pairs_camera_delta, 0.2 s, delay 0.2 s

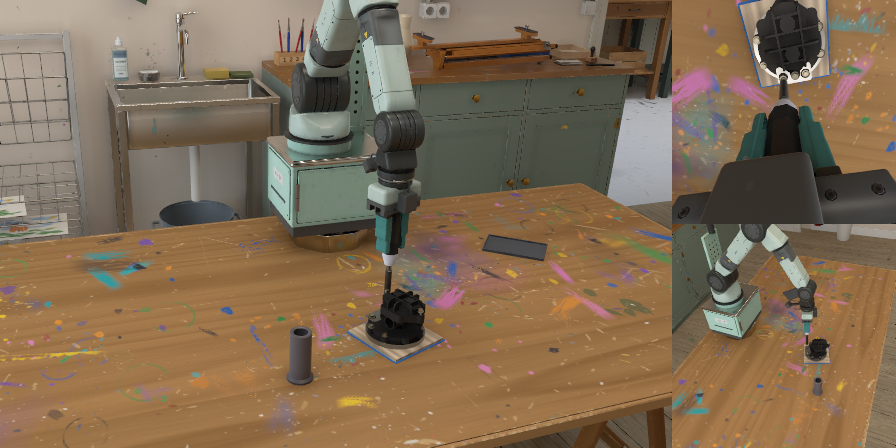R 105 37 1454, -4 92 39, -76 22 -61, 30. Camera 775, 4 -92 -39

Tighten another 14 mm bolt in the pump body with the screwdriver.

position x=+0 y=+12 z=+6 grip=-30
